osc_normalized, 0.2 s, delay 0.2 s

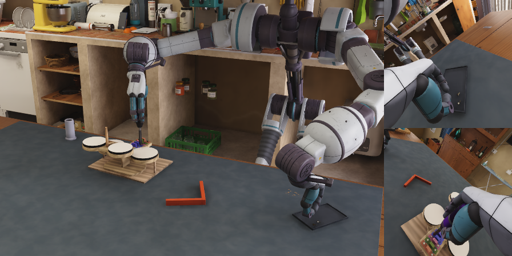R 641 -421 955, 0 2 -100, 94 35 0, 24, tips 22 37 153, 33 80 154, 9 82 154. L 770 281 789, -2 4 -100, 99 -11 -3, 0, tips 24 -45 133, 27 -72 135, 9 -54 93. Base. Camera 2017 472 1547, -84 -41 -37, -44 90 0

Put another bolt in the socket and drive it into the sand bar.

[-0.004, 0.007, -0.003, 0.000, 0.000, 0.000, 0.84, 0.000, 0.000, 0.000, 0.000, 0.000, 0.000, 0.000, 0.000, 0.000, 0.000, 0.000, 0.000, 0.000, 0.000, 0.000, 1.00, 0.000, 0.000, 0.000, 0.000, 0.000, 0.000, 0.000, 0.000, 0.000, 0.000, 0.000, 0.000]
